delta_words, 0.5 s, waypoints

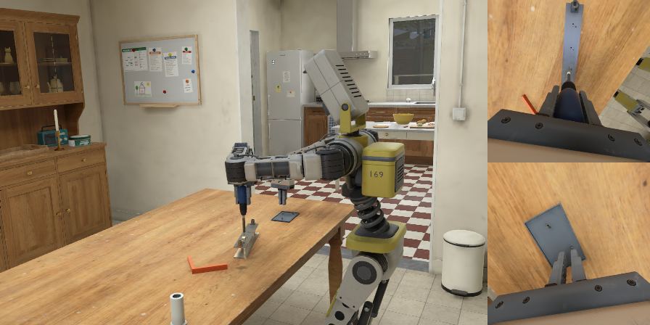R 170 652 2251, -2 100 -5, -78 1 62, 10. L -22 515 1814, 0 100 0, 94 0 -34, 36. Base. Camera 1481, -1 19 98, 100 4 0

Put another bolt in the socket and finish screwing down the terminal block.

R right 6 down 30 away 16 tipaway 3 cw 1 tipright 1 L up 2 close 10 B500500500
